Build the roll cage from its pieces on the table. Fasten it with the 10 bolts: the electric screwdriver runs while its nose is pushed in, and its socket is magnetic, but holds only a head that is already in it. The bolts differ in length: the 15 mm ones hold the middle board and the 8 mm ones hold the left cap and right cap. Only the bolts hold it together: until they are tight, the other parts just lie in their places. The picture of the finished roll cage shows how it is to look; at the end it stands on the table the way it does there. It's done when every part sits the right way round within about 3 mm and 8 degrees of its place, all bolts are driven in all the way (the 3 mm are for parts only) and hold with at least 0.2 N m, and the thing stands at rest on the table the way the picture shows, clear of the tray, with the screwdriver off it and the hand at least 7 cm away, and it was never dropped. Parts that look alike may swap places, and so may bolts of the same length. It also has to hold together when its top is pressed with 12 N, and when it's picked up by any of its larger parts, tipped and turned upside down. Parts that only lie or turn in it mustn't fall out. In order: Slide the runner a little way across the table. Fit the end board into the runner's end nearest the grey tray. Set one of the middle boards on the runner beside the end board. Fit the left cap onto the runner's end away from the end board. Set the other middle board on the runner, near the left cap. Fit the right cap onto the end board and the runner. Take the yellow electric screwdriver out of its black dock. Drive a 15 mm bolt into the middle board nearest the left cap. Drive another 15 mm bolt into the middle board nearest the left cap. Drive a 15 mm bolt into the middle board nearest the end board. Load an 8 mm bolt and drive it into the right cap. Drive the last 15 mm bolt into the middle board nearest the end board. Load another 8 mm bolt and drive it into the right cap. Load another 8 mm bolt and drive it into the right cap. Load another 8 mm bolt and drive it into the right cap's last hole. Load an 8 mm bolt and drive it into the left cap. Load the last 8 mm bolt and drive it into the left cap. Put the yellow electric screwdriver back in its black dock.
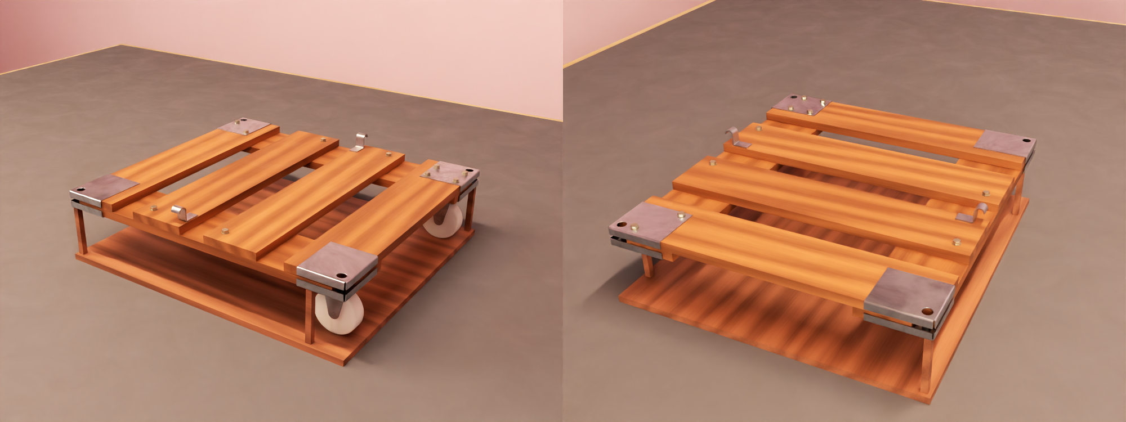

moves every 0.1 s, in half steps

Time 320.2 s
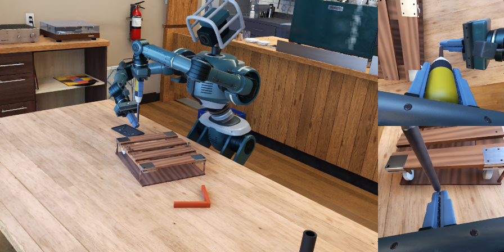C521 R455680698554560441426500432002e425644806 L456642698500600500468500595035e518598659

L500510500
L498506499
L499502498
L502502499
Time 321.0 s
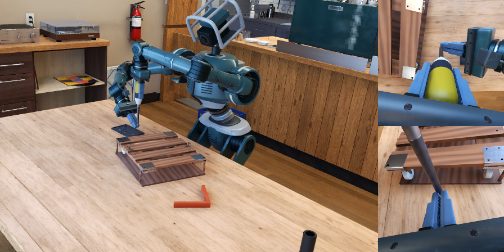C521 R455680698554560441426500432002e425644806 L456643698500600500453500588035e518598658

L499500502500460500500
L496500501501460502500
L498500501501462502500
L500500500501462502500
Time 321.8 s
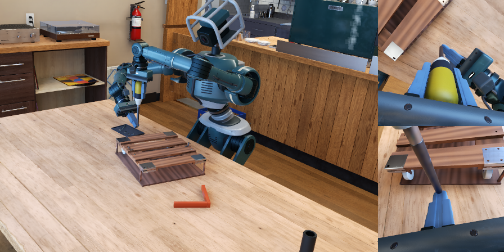C521 R455680698554560441426500432000e425643806 L456644698500600500410500544035e519596659

L498500501500460500500
L498500501500462500500
L500500500501462502500
L500500500501460502500
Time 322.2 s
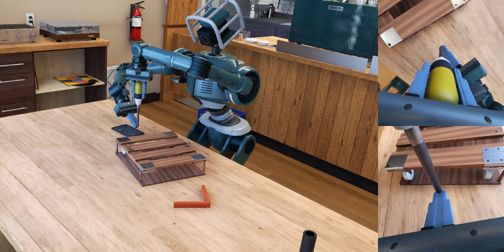C521 R455680698554560441426500432000e425644806 L455644698500600500401500517035e519595659

L501500502501460502500
L498502501500460500500
L498500501500460500500
L498500501500460500500
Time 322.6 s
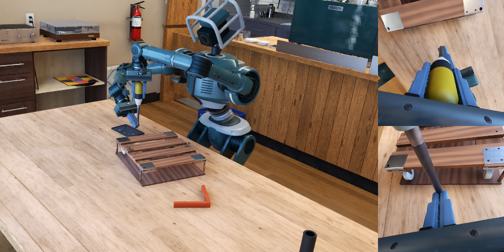C521 R455680698554560441426500432000e425644806 L455644698501600500401501487035e519594660

L500500500501460502500
L501500502501462502500
L498500501501472502500
hold
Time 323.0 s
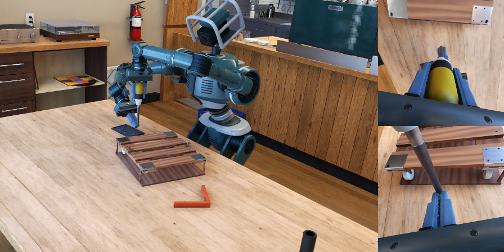C521 R455680698554560441426500432002e425643806 L455644698501600499406500465035e519593660

hold
hold
hold
Le489548484
hold
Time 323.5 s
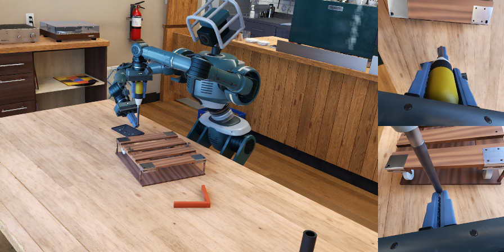C521 R455680698554560441426499432002e425643806 L455644699501600499406500465035e518596660

hold
L500500500
hold
hold
hold
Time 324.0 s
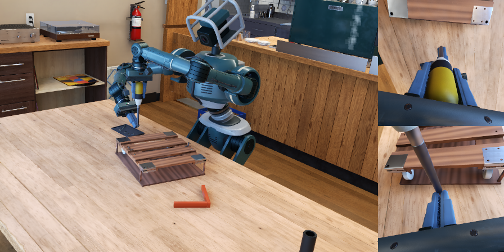C521 R455680698554560441426500432002e425643806 L455644698500600500406500465035e518599659

R502500499499500498514
R502500499499500498508
hold
hold
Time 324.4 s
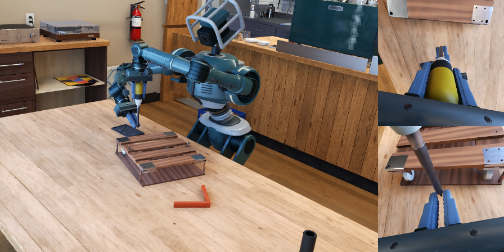C521 R455680698555559441426500432010e425644806 L455645698500600500406500465035e518599659

R499498502
R495496506
R491492511
R483486521504502499500 L506496498
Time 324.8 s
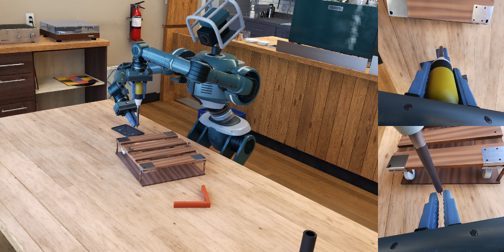C521 R454679700555559441426500432010e425643807 L455645698500600500406500465035e518599658

R478482531512508497500 L513494494
R474486541527520492500 L531488485
R473496545540532488500 L549482473502500499500
R479508550552544487500 L570478461
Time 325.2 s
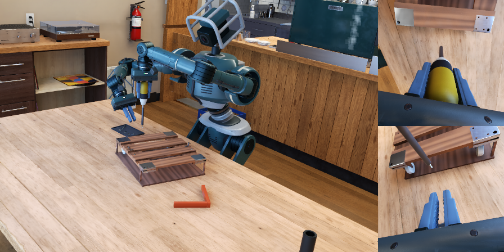C521 R448677708549568446416518448010e425638813 L463642694500600501406500465035e523598653

R482516553561554487500 L584478453
R481518556563562486500 L590478451
R479518556561566489500 L587480456
R480516554556568492500 L585486461
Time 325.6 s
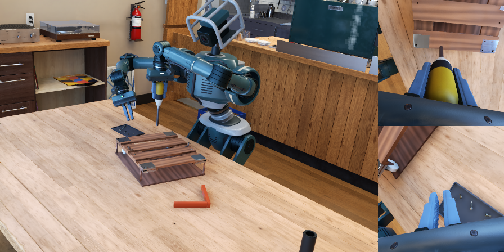C521 R444680720534585461408538503010e426632817 L481638685499600501406500465035e539597641

R482516553553570495500 L586492459e586502459
R483514555550574500500 L593500454
R481512556547576503500 L593506454
R478514554543578506500e501484502 L582508460502500499500
